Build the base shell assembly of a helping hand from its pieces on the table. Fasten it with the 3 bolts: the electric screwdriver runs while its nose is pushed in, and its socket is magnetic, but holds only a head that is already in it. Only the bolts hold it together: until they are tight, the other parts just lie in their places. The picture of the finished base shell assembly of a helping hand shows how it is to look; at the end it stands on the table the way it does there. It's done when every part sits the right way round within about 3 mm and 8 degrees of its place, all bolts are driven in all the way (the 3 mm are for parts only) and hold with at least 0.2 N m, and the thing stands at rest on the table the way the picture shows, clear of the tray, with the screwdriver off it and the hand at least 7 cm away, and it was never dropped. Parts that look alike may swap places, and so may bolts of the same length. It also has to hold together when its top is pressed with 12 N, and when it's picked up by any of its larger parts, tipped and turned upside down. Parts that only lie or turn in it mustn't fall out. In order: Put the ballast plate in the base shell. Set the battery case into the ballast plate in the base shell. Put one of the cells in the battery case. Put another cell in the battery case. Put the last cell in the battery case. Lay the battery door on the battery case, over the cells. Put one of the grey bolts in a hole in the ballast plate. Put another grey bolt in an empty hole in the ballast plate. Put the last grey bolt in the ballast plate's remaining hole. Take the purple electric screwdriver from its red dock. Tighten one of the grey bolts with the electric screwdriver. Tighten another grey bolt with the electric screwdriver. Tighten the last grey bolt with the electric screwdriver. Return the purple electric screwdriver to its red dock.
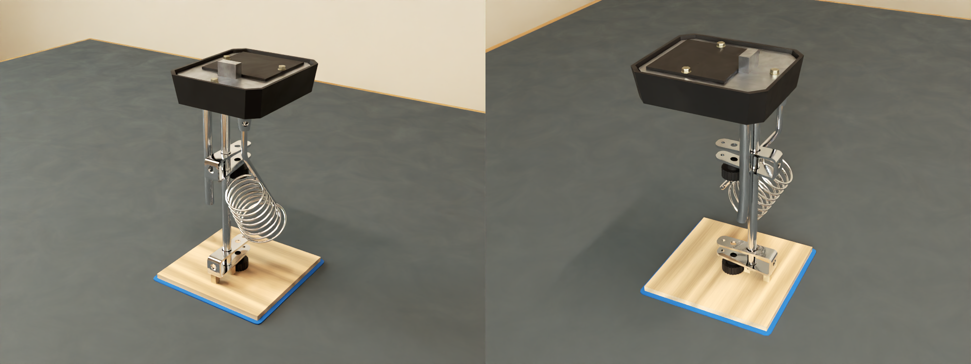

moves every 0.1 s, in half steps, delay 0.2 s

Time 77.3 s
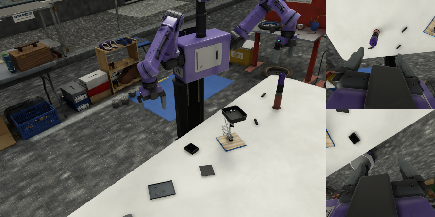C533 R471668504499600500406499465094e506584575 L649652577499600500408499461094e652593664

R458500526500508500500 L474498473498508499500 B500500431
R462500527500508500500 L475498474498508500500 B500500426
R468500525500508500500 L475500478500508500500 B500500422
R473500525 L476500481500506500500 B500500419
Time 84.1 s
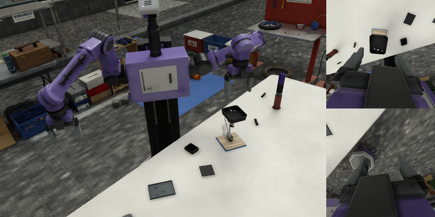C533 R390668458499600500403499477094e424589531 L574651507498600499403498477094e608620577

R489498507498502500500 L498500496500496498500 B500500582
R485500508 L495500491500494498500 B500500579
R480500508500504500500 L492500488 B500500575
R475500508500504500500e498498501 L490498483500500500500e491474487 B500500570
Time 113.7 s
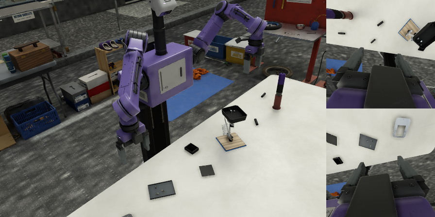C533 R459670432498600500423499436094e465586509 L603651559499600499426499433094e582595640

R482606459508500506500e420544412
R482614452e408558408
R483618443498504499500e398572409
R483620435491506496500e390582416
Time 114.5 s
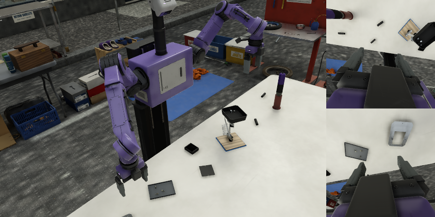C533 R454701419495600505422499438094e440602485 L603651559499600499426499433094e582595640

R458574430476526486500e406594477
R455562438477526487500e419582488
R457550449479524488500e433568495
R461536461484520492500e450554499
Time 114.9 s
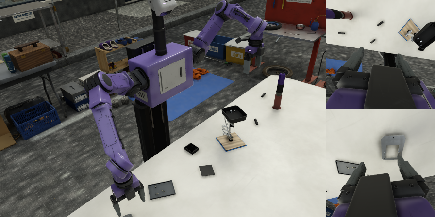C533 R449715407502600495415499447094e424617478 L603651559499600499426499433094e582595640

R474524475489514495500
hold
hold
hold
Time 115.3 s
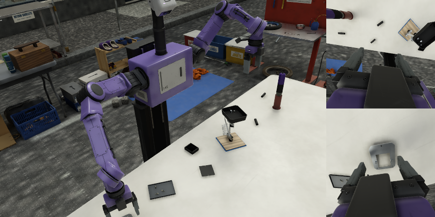C533 R443722400506599486410499457094e415626477 L603651559499600499426499433094e582595640

R498500499
hold
hold
hold
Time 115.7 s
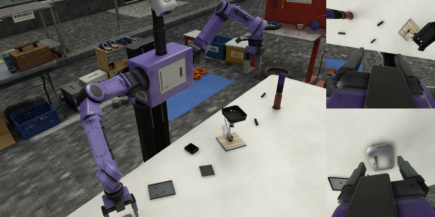C533 R442723399506599484409499458094e415627477 L603651559499600499426499433094e582595640

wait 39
R500506500
R499522497
R501540496
R502550494
R503552492
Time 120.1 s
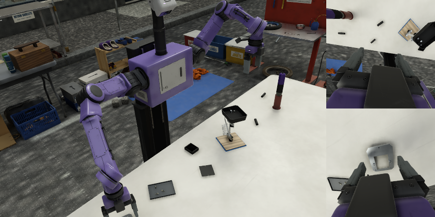C533 R442723399506599484409499458094e415628477 L603651559499600499426499433094e582595640

R503542492
R503530495
hold
R500508500
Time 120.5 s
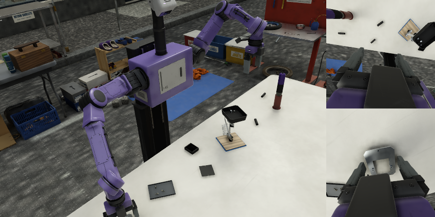C533 R443731398506599485409499458094e418632474 L603651559499600499426499433094e582595640

hold
hold
R500500500500498500479
hold
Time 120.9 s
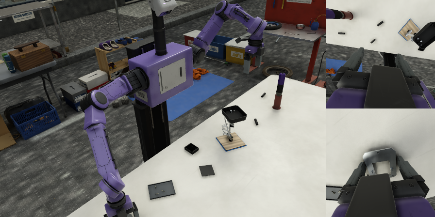C533 R443733398506599484409499458094e419633474 L603651559499600499426499433094e582595640

hold
hold
hold
hold
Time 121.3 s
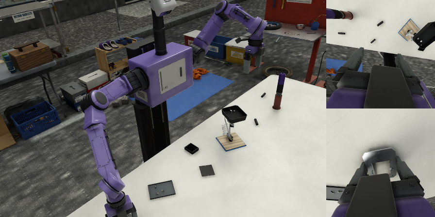C533 R443733398506599485410499457082e419633474 L603651559499600499426499433094e582595640

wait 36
R503490502 L493498493497500505490
R507470507 L477494480487500515500e522524510
R518448520501498498500 L460492463471500531474e549554521
R538432540503490495500e469460525 L442492446455500549500e579600537
R560424565508482491500 L432490437439500568483e593638544
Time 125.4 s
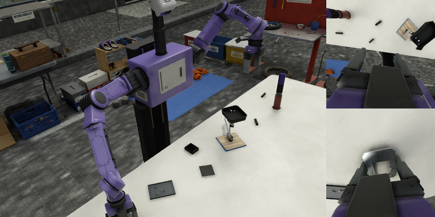C533 R443731398506599485410499457082e418633474 L601651557495600497426494433070e582595640

R578424585512474486500 L431488431429500580500e586654549
R590428595515468481500 L431482431420498589483
R599434599516462480500 L431476434418498592500
R604436603517458475500 L432472437418498592492
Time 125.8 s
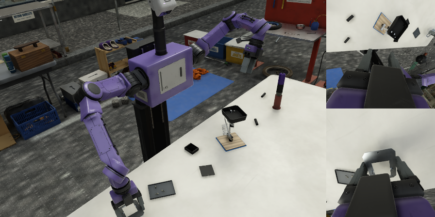C533 R452720407512599489414505449082e413626478 L591650547463588468435452442035e594612645

R607436606516456472500e469496520 L436472442421498587500
R608434608516452470500 L445474446429498580500
R610432609515450467500 L452476450437496571500
R610432609513448463500e472526510 L458482455449496557500
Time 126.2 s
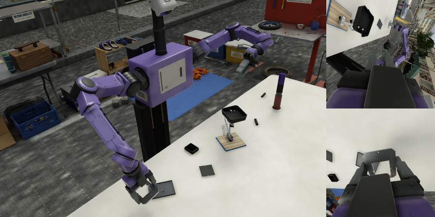C533 R467711423525597501428519434082e408622483 L581646538432543441469410471024e600630652

R610434609513448460500 L465488459465496541500
R610434609512448455500 L472494466478496526500
R611430607510448454500 L481496478488498514500
R609428606508450450500e490544490 L491498489
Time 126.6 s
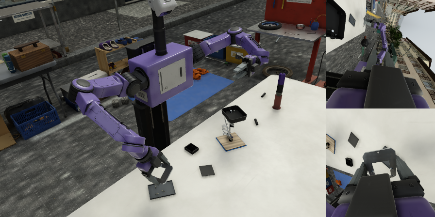C533 R484701439540590516453535419082e404625485 L575643531425505434497400496024e602636651

R607428606507450447500
R604428607504452445500
R604428607503454442500
R603426609502458441500
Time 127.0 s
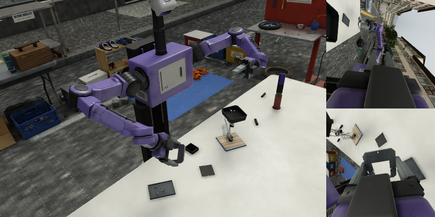C533 R500691455555577532486546413082e402630484 L573643529426499433501400500024e603637649

R601424608500460440500
R598422608498464438500
R597422607497468437500
R597424607497470437500
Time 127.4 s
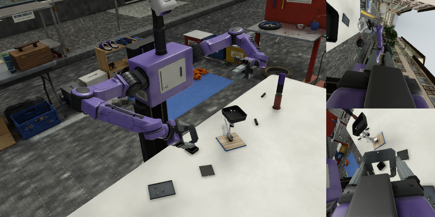C533 R515680471567558546520546413082e404632482 L573643529426499433501400499024e603636649

R599428606496474439500
R604430607497476440500
R603430609496480442500
R602430610497484444500
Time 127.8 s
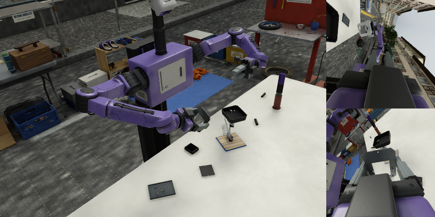C533 R530669488573537557547533418082e410631478 L573643529426499433501400499024e603636649

R600430609497488447500
R597432602497490452500
R593434595498492457500
R586440583499494463500
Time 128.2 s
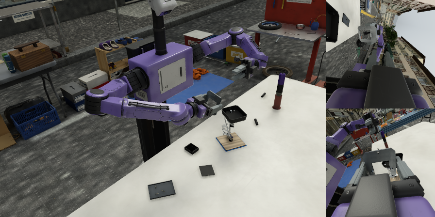C533 R546659504576517563561516422082e421631473 L573643529426499433501400499024e603636649

R576448573500496468500
R564460563501498477500
R550474551
R536484536
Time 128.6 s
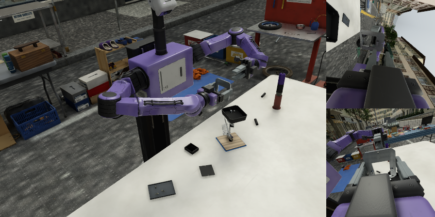C533 R559650517575504566566502425082e435634469 L573643529426499433501400499024e603636649

R523492520
R510496510
hold
hold
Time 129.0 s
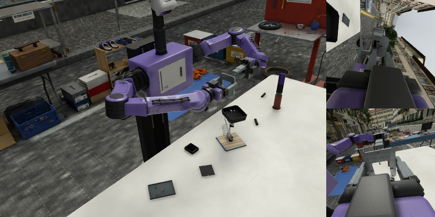C533 R564648522575501566566500425082e442636468 L573643529426499433501400500024e603636649

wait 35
L498500499
L488500489
L476500479
L464498468
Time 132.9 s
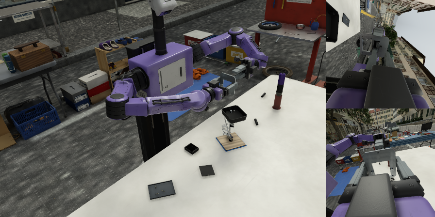C533 R565648523575500566566500425082e443636468 L573643529426499433501400500024e603636649

L459498465500498500500
L464498468
L470500477
L480500486
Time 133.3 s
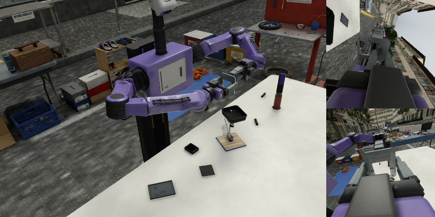C533 R565648523575500566566500425082e443636468 L568643524426499433501400499024e604635645

hold
hold
hold
hold
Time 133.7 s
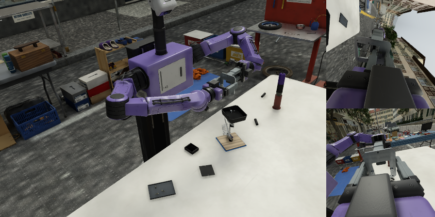C533 R565648523575500566566500425082e443636468 L565643522426499432501400499024e605634642

L500500500500500500476
hold
hold
hold
hold
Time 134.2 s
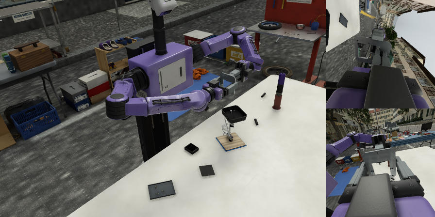C533 R565648523575500566566500425082e443636468 L565643522426499432501400499007e605634642

R499500502498500499500
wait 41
R500500500500500500514
hold
hold
hold
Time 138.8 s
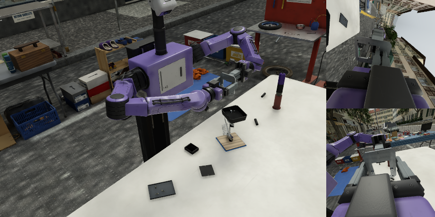C533 R565648523575500566566500425094e443636468 L565643522426499432501400499007e605634642

R497500498 L502500501499500497500
R482502488 L510510507498500492500
R464508478493500500491 L518522510496502478500
R442528468473498501500 L515538506491504453500
R428548463447496503482 L510546500486510425500
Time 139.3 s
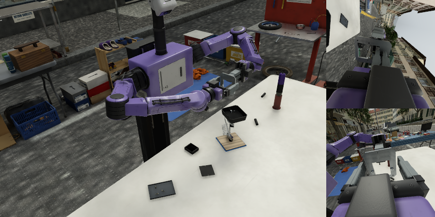C533 R564648522575500566566500425094e442636468 L566644522426500432500400499007e605633642

R419568466422490505500 L504552491483516401500
R419578469403484507486 L503552488482524388500e492444466
R420580472392474509500 L503552488482534384500
R424578470390468512486 L507550490484544385500
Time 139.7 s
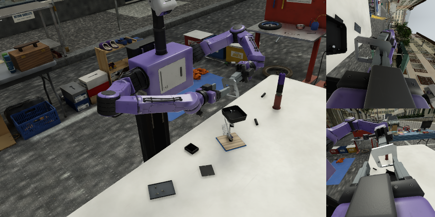C533 R555654517574514565567485427068e433631470 L567650523427520435469405506007e604630642

R423576467391460515500 L508546491487554387500
R423576464393452519487 L510544492492562391500
R420576465398444522500 L509542494497568394500
R420574465402440527493 L508542496501576399500
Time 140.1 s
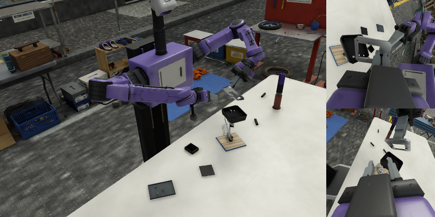C533 R543666513564552557577454455040e427617477 L568658521438556445424440525007e602620634

R420570465408434532500 L508540496508582406500
R422568466414432534500 L505540496514586412500
R423564464424432538500 L505538496520586421500
R425564464435434538500 L506536495525582432500
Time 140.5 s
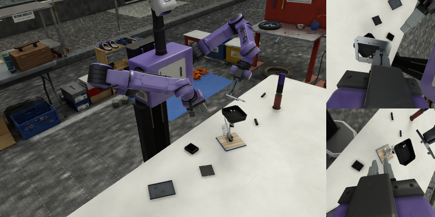C533 R531677508541583537588454506020e430605483 L569665520460584465419485557007e598609622

R429560466448442537500 L503534495527576443500e462480411
R435554471459450532500e541472525 L503530495526564455500
R445546477470464526500 L502530497520550467500
R458538483480474518500 L502528497515534479500
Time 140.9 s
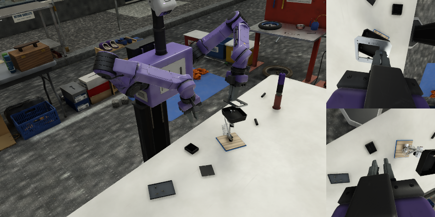C533 R520687503515598513585480549020e437598488 L569671519485598488450503587007e591603607

R472524491 L501520498
hold
hold
R498502499
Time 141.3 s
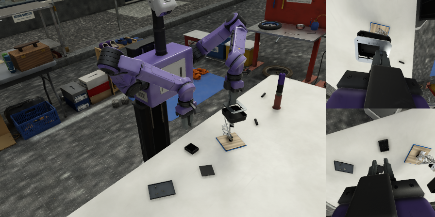C533 R512693500502600502577497564020e440596491 L570675519498600499471500596007e588603599

hold
R500500500
hold
hold
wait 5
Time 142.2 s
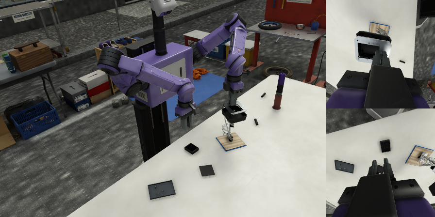C533 R512694499502600501576498565020e440596491 L570676518499600500472500596007e588603599

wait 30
L499500502
L498504499
L498508499
L499512497
L499512497
L498514496
L498514496
